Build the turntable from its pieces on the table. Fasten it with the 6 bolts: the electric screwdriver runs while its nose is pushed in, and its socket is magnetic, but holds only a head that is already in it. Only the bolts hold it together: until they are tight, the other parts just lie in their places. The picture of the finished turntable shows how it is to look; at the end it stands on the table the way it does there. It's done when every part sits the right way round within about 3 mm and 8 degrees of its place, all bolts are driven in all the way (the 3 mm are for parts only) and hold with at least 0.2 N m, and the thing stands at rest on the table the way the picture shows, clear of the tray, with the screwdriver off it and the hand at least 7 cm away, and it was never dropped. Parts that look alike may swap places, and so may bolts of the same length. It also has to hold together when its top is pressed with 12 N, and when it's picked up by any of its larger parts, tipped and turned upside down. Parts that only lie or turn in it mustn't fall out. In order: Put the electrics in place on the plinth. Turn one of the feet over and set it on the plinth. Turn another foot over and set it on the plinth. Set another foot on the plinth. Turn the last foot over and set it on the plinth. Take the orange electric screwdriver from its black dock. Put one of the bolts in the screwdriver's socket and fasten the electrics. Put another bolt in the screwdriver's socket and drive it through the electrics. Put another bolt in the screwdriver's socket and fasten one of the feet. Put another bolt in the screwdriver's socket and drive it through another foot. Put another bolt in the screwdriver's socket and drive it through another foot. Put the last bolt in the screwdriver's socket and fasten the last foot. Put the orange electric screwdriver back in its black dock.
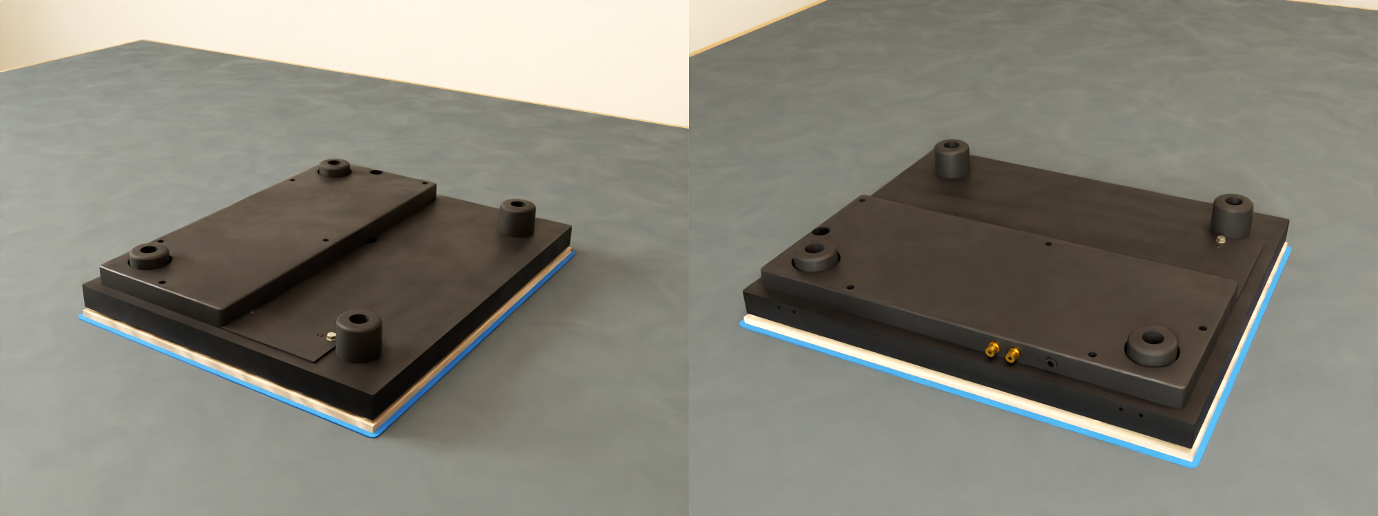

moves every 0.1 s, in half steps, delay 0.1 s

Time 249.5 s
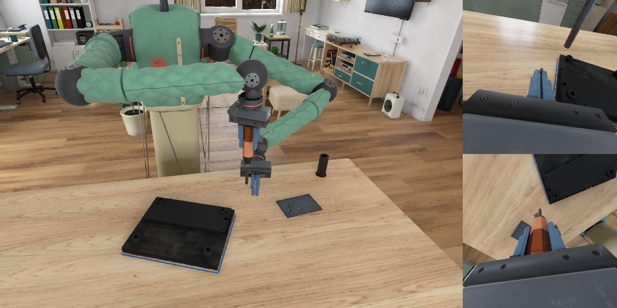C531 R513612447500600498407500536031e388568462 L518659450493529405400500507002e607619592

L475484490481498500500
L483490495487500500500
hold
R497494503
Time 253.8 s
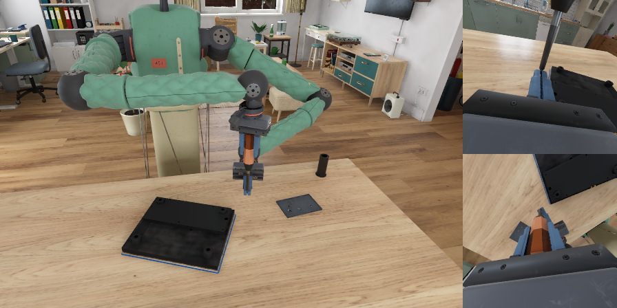C531 R514619448500600498407500536031e389571462 L515658448493520402400500507002e605625591

hold
hold
hold
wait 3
R497496503498504501500
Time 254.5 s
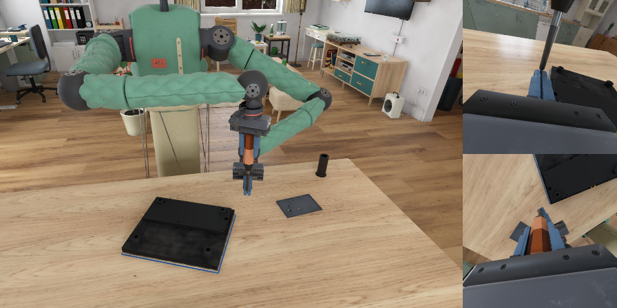C531 R514619448500600498407501536031e389572462 L515658448493520402400500507002e605625591

R497496503498512501500
R496496501500522500500
R496496501500532500500
R498496501501538502500
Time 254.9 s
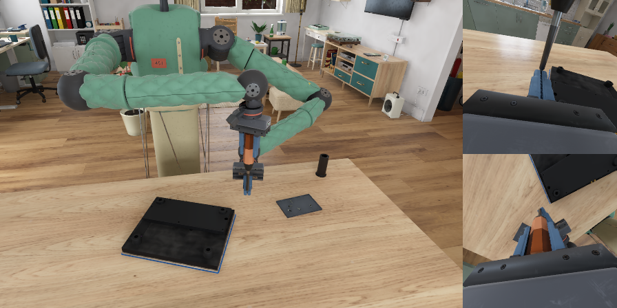C531 R514619448500600498413501549031e388572462 L515657448493520402400500507001e605625591

R499498503501540502500
R499496503498538501500
R497496503498538501500
R496492501500540500500
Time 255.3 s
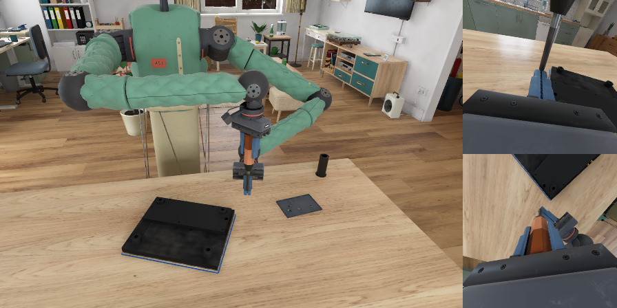C531 R515619448499600498431500572031e389572462 L515657448493520402400500507001e605625591

R496494501500540500500 L497496503
R496494501498540501500
R497494503498540501500
R497494503498540501500
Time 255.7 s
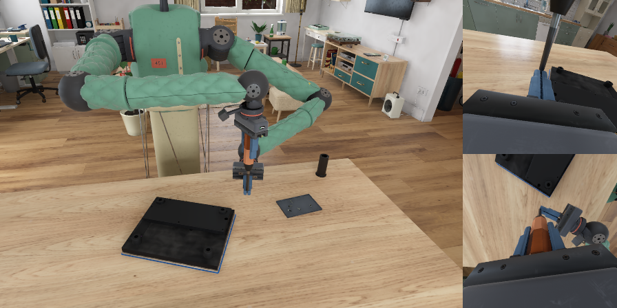C531 R515619448499600499455500589031e389572462 L515657448493519402400500507002e605625591

R497494503498538501500
R496494501501540502500
R496496501501540502500
R496496501498538501500
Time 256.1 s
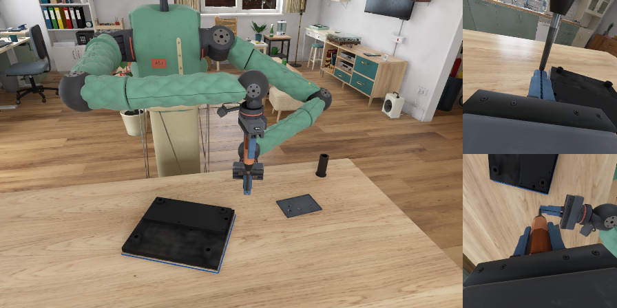C531 R515619448498600500483500598031e389573462 L515657448493519402400500507002e605625591

R496494501498538501500 L498496501
R496494501501540502500
R497496503501540502500
R497496503499536503500
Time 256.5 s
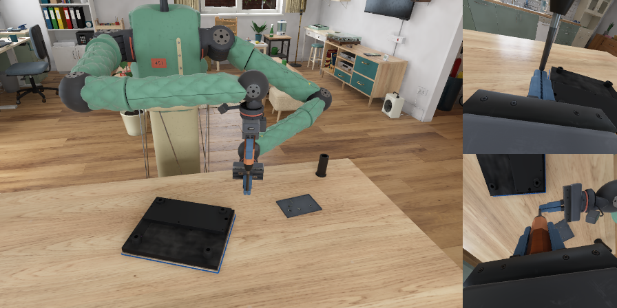C531 R515619448498600500511500599031e389573462 L515657448493520402400500507001e605625591

R495496504500528500500
R494496502500518500500
hold
hold
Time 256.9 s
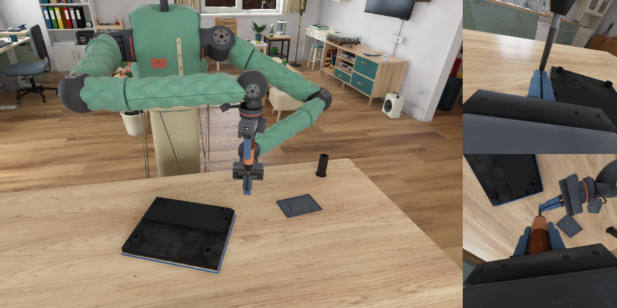C531 R514619448499600500526500597031e389573462 L515657448493520402400500507002e605625591

hold
hold
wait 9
L499496503500498500514
L499496503500498500507
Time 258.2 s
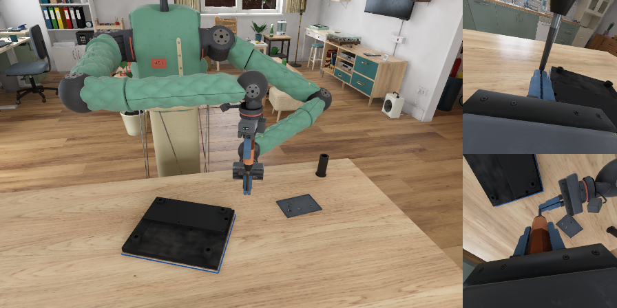C531 R515619449499600500525500597031e389573462 L515657448494520402400500507002e605625591

hold
hold
hold
hold
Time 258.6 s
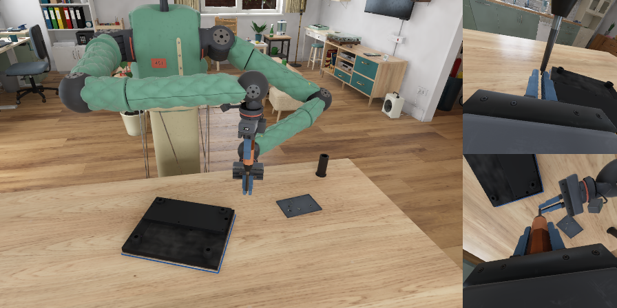C531 R514619449498600500525501597031e389573462 L515657448494520402400500506008e605625591

hold
R499492503
R499490503 L498496507
R496486501 L501496515
R496484501 L503496520503500501500
R489490500 L508498523507498502500
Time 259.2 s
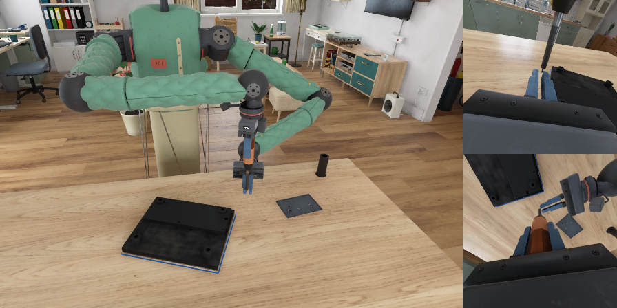C531 R514618448498600500525500597031e389572462 L515657451494520402400500506008e606624593

R480502498 L517500524514494504500
R468522492 L529508517521490505500
R460540489 L536514511526488508500e512466492
R450556484 L541518507530486508500
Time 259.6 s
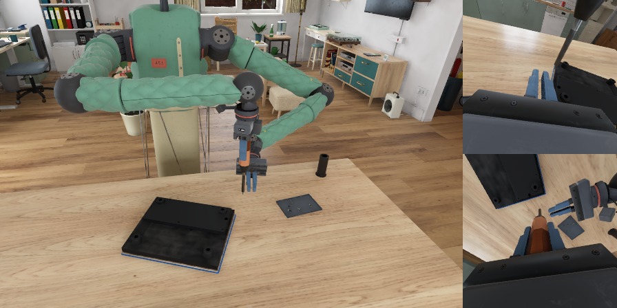C531 R509623447498600500526501597031e383575461 L521659454499534406400495499008e609618594

R445560483 L542518506533484510500
R447556482 L545518508533484510500
R456544488 L546518510533486510500
R472528493 L544518510533486510500
